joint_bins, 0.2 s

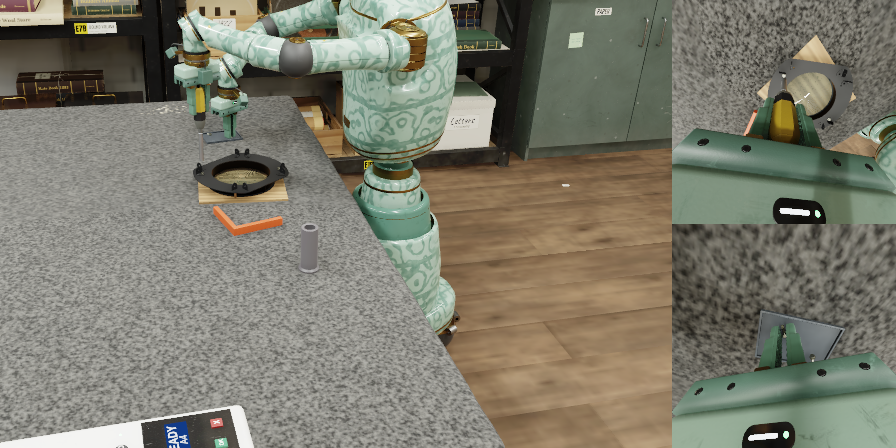R joints 71 43 -83 102 96 -98 -35, 469 -203 18, 0 0 -100, 83 56 0, 8. L joints 102 19 -86 68 129 -117 26, 596 122 225, 0 0 -100, -88 -47 0, 29. Torso joints 279. Base. Camera 816 2150 975, -25 -84 -47, -96 27 4

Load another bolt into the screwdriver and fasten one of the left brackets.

128 128 128 128 128 128 128 0 128 128 128 128 128 128 128 44 128 128 128 128
